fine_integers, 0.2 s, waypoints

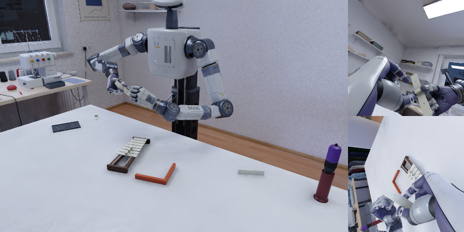R 440 -11 271, 1 100 0, 71 -1 -71, 4, tips 16 34 124, 16 62 125, 6 45 63, -11 43 56, -22 42 51. L 441 50 268, 0 -100 0, -71 0 -71, 13, tips 15 -27 125, 15 -67 125, 6 -43 74, -10 -40 66, -22 -39 60. Base. Camera 1266 907 617, -75 -54 -38, -59 81 1
44039,-1147,27051,-14870,-6098,-6188,428,1562,3416,12407,1599,6203,12502,625,4485,6262,-1050,4302,5581,-2203,4175,5109,44140,4979,26828,7262,-17581,17596,1332,1455,-2687,12460,1545,-6692,12527,612,-4346,7383,-1027,-4018,6581,-2169,-3860,5964,0,0,0

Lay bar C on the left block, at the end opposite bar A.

44035,-1149,27062,-14870,-6099,-6190,0,1762,4416,12107,1753,5064,12145,625,4487,6255,-1073,4335,5555,-2138,4093,5137,44179,4843,26828,7265,-17578,17595,1358,1480,-2756,12462,1514,-6659,12526,604,-4337,7382,-1031,-4011,6584,-2150,-3862,5969,0,0,0
